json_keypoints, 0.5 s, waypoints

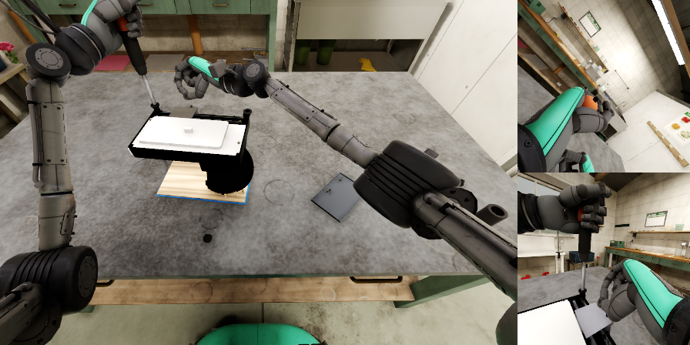R 651 192 238, 0 77 -64, 73 44 52, 0, tips 18 42 106, 19 53 107, 6 45 65, -10 43 58, -22 41 52. L 669 203 415, 46 -89 9, -88 -46 -11, 0, tips 36 -63 103, 20 -36 70, 6 -35 69, -9 -32 64, -22 -32 59. Base. Camera 137 -1 530, 64 -1 -77, -1 -100 0
{"right": {"points": [650.4, 100.0, 315.1, 643.2, 187.7, 233.0, 657.8, 196.5, 243.5], "thumb": [17.5, 41.7, 105.8], "index": [19.2, 52.6, 107.1], "middle": [6.3, 44.8, 64.6], "ring": [-10.3, 42.5, 57.6], "little": [-21.6, 41.1, 52.3]}, "left": {"points": [614.0, 309.1, 403.8, 659.9, 198.2, 413.5, 677.5, 207.5, 415.6], "thumb": [35.7, -63.4, 102.8], "index": [19.6, -36.2, 69.6], "middle": [5.6, -34.9, 69.3], "ring": [-9.1, -32.0, 63.5], "little": [-22.1, -32.3, 58.8]}, "base": [0.0, 0.0, 0.000]}

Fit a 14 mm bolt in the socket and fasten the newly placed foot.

{"right": {"points": [650.7, 100.9, 315.4, 643.0, 188.1, 232.7, 657.9, 197.2, 243.3], "thumb": [18.3, 45.0, 104.1], "index": [19.8, 49.6, 105.5], "ring": [-10.6, 42.0, 57.3], "little": [-21.2, 41.1, 52.2]}, "left": {"points": [614.3, 309.0, 400.2, 659.4, 197.8, 410.0, 677.0, 206.9, 412.3], "thumb": [34.3, -65.0, 102.2], "index": [21.6, -45.2, 55.6], "middle": [5.1, -43.8, 60.3], "ring": [-9.1, -43.9, 53.6], "little": [-22.8, -42.3, 48.8]}, "base": [0.1, 0.8, 0.000]}
